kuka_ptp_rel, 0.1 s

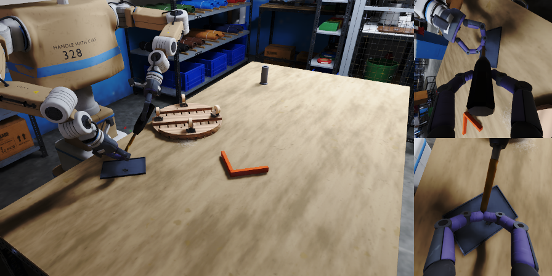R joints 75 40 -85 73 -62 19 113, 455 -204 37, 0 57 -82, 99 14 9, 0, tips 0 -7 130, 0 6 131. L joints 91 14 -105 92 -26 -4 118, 449 -80 133, 21 -72 -66, -59 44 -67, 26, tips 0 20 145, 0 -22 146. Torso joints 449. Base. Camera 1130 -748 606, -45 73 -51, 85 52 0

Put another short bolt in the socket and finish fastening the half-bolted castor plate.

R: PTP_REL {A1 -0.22, A2 -0.08, A3 0.39, A4 -0.17, A5 -0.28, A6 -0.11, A7 1.37}
L: PTP_REL {A1 0.01, A2 0.02, A3 0.05, A4 0.24, A5 -0.07, A6 -0.19, A7 0.10}
L: GRIP(10.5)
